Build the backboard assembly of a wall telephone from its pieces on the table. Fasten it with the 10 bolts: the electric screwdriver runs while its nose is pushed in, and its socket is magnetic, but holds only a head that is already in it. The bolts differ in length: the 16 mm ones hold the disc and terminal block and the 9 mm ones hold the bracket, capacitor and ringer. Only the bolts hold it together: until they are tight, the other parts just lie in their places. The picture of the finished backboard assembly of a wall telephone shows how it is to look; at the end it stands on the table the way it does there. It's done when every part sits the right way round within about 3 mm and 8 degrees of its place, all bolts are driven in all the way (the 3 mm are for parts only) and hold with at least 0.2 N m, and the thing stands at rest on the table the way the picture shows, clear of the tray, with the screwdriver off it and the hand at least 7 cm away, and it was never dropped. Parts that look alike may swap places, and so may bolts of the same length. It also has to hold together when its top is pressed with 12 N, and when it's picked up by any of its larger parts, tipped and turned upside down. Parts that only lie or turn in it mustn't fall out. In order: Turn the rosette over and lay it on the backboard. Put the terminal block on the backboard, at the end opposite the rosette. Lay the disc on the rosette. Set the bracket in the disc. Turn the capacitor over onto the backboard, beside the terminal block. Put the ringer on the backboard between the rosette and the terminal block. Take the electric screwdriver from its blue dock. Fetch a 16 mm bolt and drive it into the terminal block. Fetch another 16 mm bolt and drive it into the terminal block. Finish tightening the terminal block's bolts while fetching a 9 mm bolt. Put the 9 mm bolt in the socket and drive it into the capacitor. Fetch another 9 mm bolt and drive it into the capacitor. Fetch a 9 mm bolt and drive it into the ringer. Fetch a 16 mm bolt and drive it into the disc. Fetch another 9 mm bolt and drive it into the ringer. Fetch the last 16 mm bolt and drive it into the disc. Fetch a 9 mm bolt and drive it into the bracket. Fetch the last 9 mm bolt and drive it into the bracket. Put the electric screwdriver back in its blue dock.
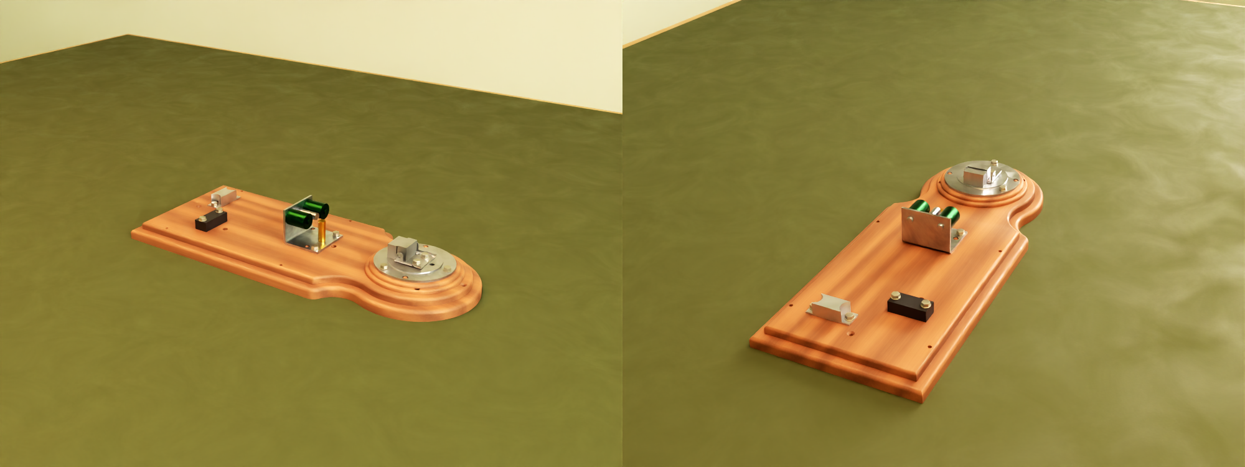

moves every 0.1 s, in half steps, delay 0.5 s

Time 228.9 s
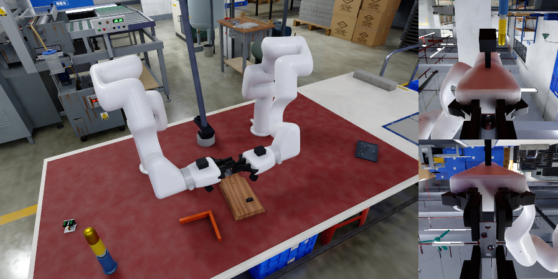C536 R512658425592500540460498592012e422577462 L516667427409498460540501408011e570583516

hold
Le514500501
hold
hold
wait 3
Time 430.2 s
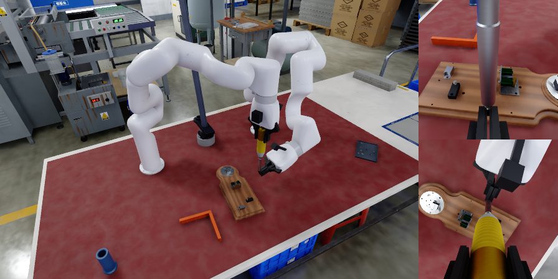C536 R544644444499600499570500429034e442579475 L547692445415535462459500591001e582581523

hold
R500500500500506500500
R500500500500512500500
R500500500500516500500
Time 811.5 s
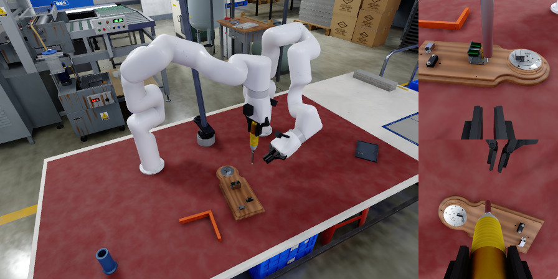C536 R539645457499600500559501420034e435576478 L557692466417541463459501591010e577576534

hold
hold
hold
hold
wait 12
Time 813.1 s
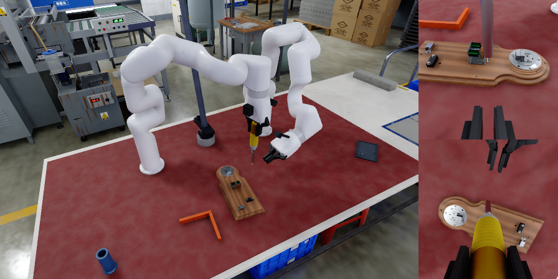C536 R539645457499600500559501420034e435576478 L557692466417541463459501591010e577576534

hold
hold
hold
hold
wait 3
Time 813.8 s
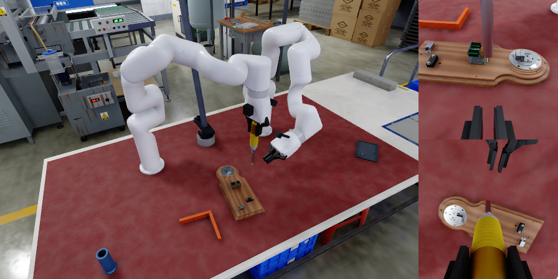C536 R539645457499600500559501420034e435576478 L557692466417541463459501591010e577576534

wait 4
R498496499 L502500501
R491486496 L518500503505500496500
R480476487 L539502505509498492500
R463478477 L566500510513496487500
R446492472 L579502518519498485500
R440520470500500497500 L591500516522496481500
R445546473 L591504516522496481500
R456560479 L599504518522496481500
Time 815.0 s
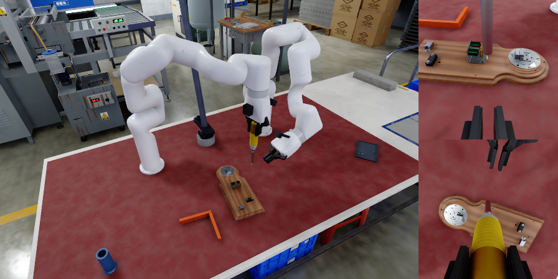C536 R537644456499600500560501420034e433575480 L559692466418543463459499591010e577576536

R471552485 L605502520523496480500
R485544493 L604502522521494479500
R494542498 L604500522521494479500
R498536499 L605502520521494479500
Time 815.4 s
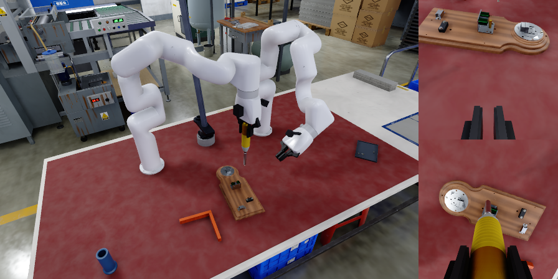C536 R526645450500600500560500420034e425573487 L577693469425558468456492589010e577575539

R499530502 L602504515521494479500
R500516500 L603508516523492477500
L605510517520492477500
L605508520518492476500
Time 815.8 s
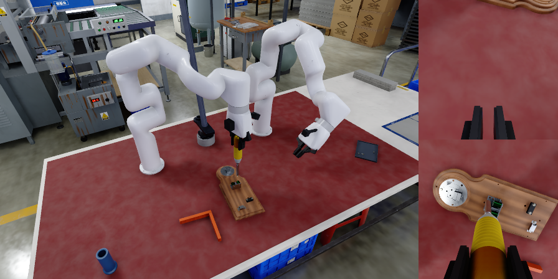C536 R521657448500600500560500420034e424573487 L599693474436572475450485585010e580575539

L600506521518492476500
L598502517518490476500
L600504521518490476500
L597502518515492477500
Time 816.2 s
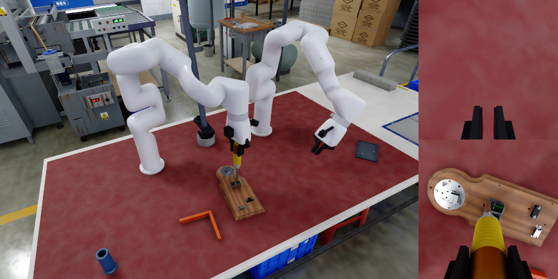C536 R520663448500600500560500420034e425573487 L622694478450585484443481580010e584577535

L597504518515490477500
L597508518515490474500
L598510520515490474500
L598508520514490475500
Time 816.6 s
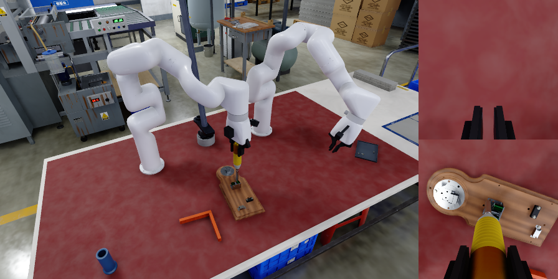C536 R520662447500600500560500420034e425573487 L644695482466594493434481572010e589580531

L603502520515490474500
L601502519512490474500
L595502517511490473500e521530466
L584510519510490477500
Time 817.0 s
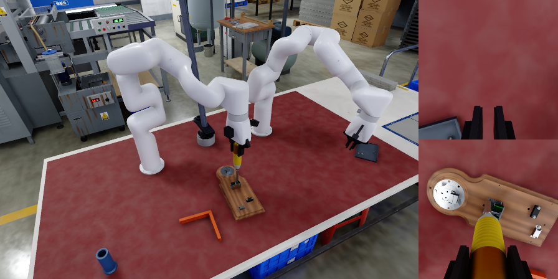C536 R520662448500600500560500420034e425573487 L665697487483599503426485565010e594584525

L564516506508494483500
L539524505506498489500
L516526502502500494500
L502518501
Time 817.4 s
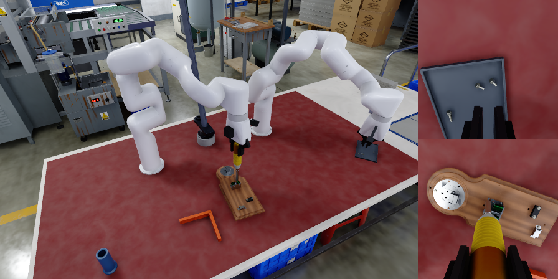C536 R520662448500600500560500420034e424573487 L687697491501599512419494558010e599590519

hold
hold
L500500500
hold
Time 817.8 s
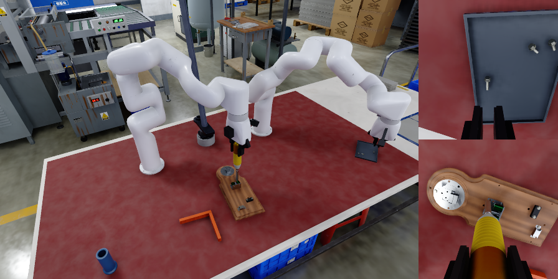C536 R520662448500600500560500420034e425573487 L699701493511598517416500555010e603595515

hold
hold
hold
hold
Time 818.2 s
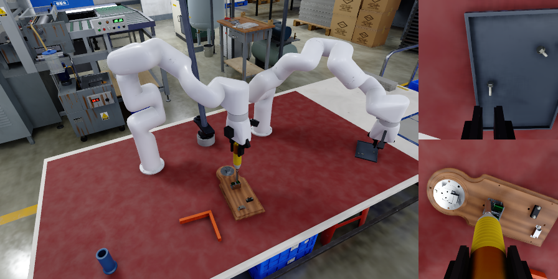C536 R520662447500600500560500420034e425573487 L699703493511598517416500554010e603596514

hold
hold
hold
hold
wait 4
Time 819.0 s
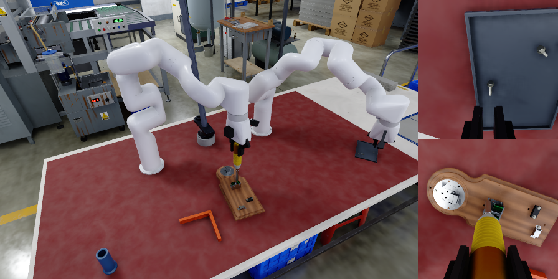C536 R520662447500600500560500420034e425573487 L699703493511598517416500555010e603596514

hold
hold
hold
hold
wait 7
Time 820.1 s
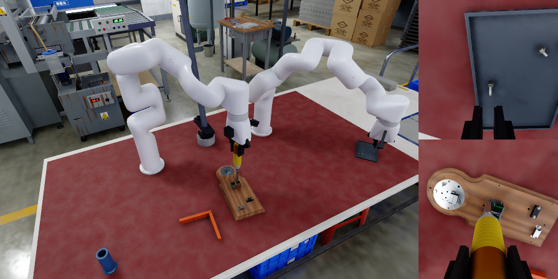C536 R520662447500600500560500420034e425573487 L699703493511598517416500555010e603596514

hold
hold
hold
hold
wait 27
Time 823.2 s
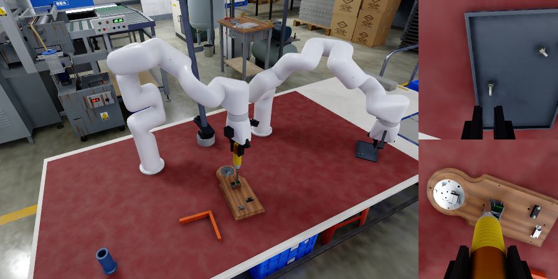C536 R520662447500600500560500420034e425573487 L699703493511598517416500555010e603596514

hold
hold
hold
hold
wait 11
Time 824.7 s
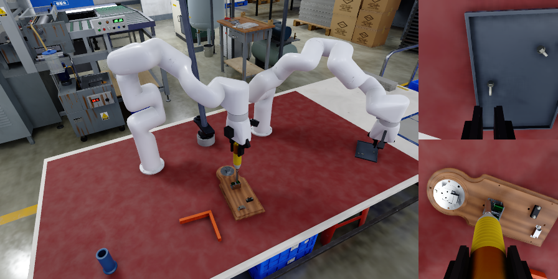C536 R520662447500600500560500420034e425573487 L699703493511598517416500555010e603596514

hold
hold
hold
hold
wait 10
